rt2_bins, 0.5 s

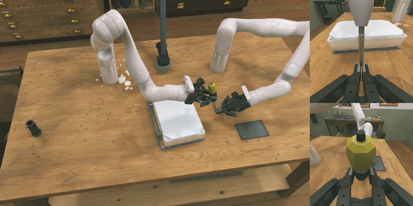R 422 153 197, -7 94 -34, 100 8 2, 32. L 422 226 61, 0 -90 -44, -100 0 0, 2. Camera 1148 -214 1131, -61 8 -79, 14 99 0

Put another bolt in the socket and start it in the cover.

0 128 128 128 128 128 128 255 128 127 127 129 128 128 204
